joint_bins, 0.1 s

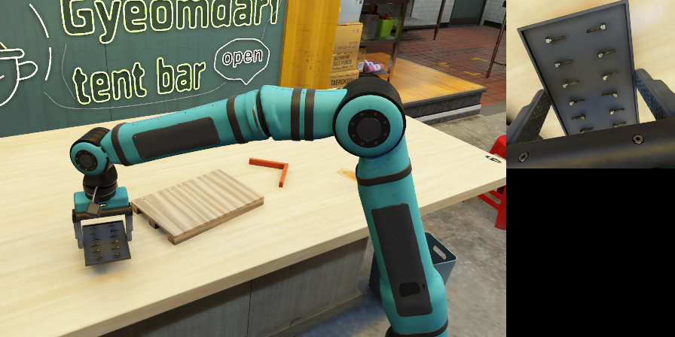R joints -42 16 95 0 69 59, 613 498 56, 0 0 -100, 29 96 0, 96. Base. Camera -257 784 725, 68 -56 -47, -60 -80 7

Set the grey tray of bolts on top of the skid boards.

133 124 132 128 128 114 185 128 128 128
